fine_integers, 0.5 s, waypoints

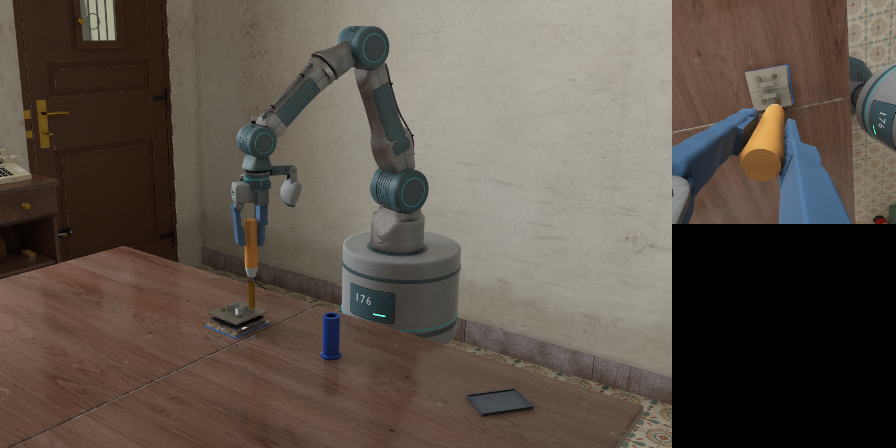R 451 -158 985, 1 0 -100, -86 52 -1, 32. Base. Camera 1752 979 1505, -79 -55 -27, -57 82 1
45107,-15823,98526,-15405,27323,-81,3213,0,0,0

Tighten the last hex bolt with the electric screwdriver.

45096,-15848,98507,-15334,27498,-140,0,11,-12,-10
